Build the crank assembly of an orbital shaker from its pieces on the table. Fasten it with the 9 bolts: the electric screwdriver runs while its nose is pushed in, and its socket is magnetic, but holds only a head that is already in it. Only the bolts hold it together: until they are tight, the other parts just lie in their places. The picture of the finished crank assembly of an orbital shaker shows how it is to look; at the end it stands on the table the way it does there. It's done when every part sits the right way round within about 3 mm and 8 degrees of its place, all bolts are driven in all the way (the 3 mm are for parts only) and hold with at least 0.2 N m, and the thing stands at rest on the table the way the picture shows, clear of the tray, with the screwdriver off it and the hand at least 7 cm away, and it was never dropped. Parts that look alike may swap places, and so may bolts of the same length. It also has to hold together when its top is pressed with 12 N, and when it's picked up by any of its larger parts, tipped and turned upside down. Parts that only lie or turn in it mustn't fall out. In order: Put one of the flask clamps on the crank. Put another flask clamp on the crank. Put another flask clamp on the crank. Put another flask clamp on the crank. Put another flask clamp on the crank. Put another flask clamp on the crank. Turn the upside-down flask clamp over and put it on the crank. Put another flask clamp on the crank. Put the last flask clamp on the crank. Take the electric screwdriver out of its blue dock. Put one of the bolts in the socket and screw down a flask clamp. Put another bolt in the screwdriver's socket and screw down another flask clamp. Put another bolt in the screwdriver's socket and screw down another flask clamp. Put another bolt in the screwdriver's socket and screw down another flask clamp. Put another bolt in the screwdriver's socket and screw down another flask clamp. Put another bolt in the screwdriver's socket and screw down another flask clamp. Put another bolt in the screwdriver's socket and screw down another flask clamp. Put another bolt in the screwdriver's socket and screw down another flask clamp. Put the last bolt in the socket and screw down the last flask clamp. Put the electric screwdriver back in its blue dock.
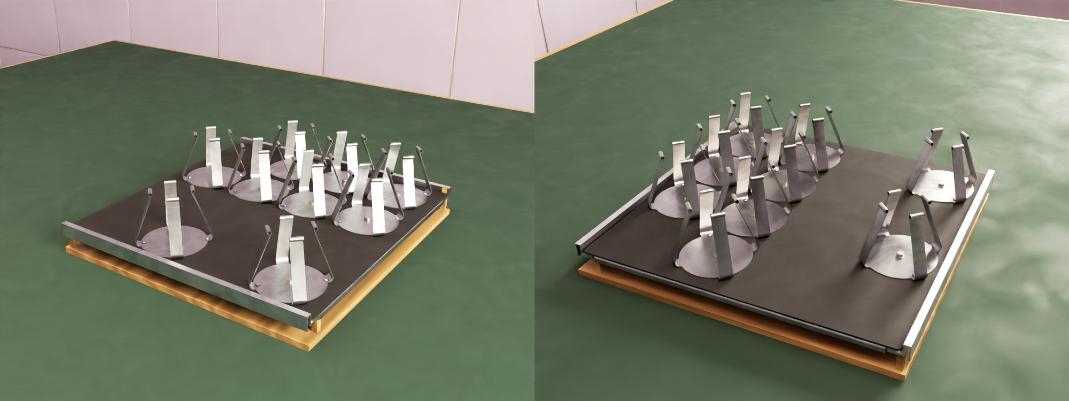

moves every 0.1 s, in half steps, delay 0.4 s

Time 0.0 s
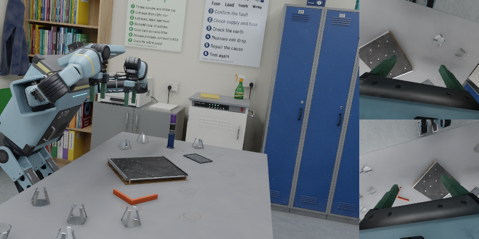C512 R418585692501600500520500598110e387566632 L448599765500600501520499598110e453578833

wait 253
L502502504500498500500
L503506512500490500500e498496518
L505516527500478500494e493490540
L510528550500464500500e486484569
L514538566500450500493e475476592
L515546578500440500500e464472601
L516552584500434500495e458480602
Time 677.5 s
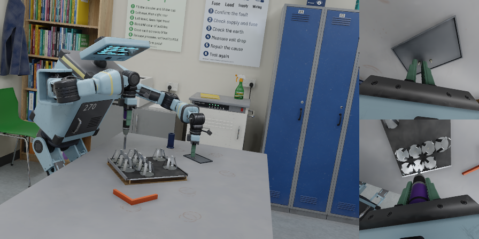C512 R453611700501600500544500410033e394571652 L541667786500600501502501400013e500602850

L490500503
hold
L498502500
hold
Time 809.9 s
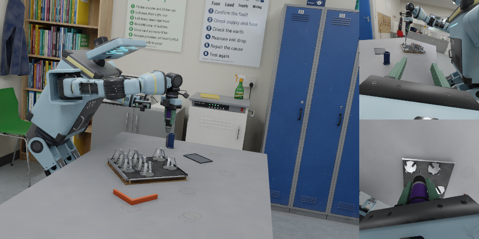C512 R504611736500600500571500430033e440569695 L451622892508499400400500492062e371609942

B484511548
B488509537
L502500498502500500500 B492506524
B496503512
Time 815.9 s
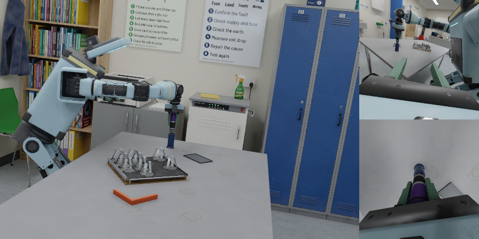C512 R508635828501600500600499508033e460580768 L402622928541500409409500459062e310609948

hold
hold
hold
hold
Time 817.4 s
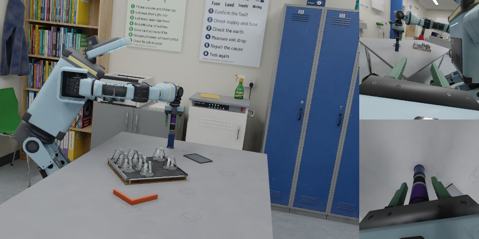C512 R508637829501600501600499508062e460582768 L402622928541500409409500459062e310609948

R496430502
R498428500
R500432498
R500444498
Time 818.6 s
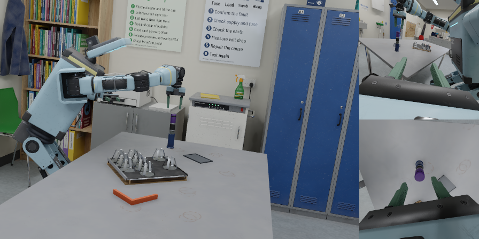C512 R508608828501600501600499508062e459567770 L402622928541500409409500459062e310609948

hold
hold
hold
hold
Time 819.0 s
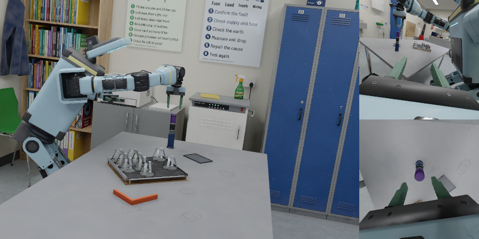C512 R508608828501600501600499508062e459567770 L402622928541500409409500459062e310609948

hold
hold
hold
hold
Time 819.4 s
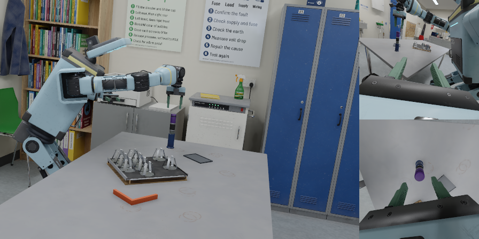C512 R508608828501600501600499508062e459567770 L402622928541500409409500459062e310609948

done
